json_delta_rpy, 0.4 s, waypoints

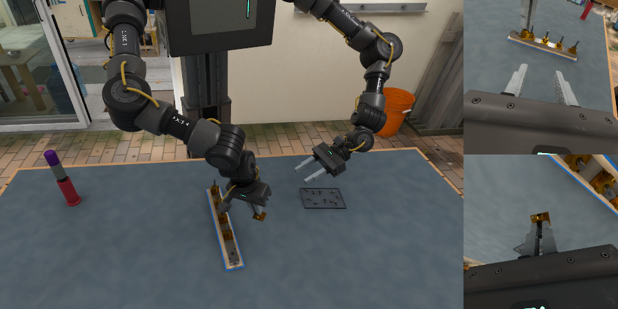R 536 -53 125, 0 32 -95, -78 -59 -20, 7. L 480 138 150, 0 -91 -41, -100 0 0, 46. Camera 1005 -327 777, -71 29 -64, 37 93 1

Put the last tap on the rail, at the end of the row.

{"right": {"position": {"x": 30.5, "y": -57.9, "z": -7.6}, "rotation": {"roll": -12.6, "pitch": 3.4, "yaw": -28.6}, "grip": 0.00}, "left": {"position": {"x": -0.1, "y": 0.1, "z": -0.2}}}
